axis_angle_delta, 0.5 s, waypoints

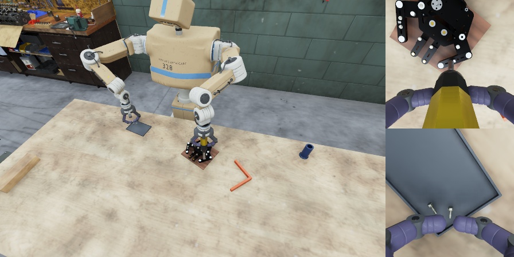R 317 -284 19, 0 0 -100, 64 -77 0, 7, tips 0 -12 130, 0 11 131. L 489 260 153, -2 -1 -100, -26 97 -1, 28, tips 0 24 130, 0 -21 130. Base. Camera 1049 408 916, -64 -23 -73, -29 96 -5

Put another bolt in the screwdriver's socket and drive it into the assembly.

right gripper: 0.7; thumb: 0.0 0.1 0.1; index: 0.0 0.0 0.0
left position: 0.0 0.0 -0.2; rotation: -0.28 -0.96 0.03 0.4; gripper: 1.4; thumb: 0.0 -0.4 -0.2; index: 0.0 0.6 -0.2
base: 0.0 0.0 0.0
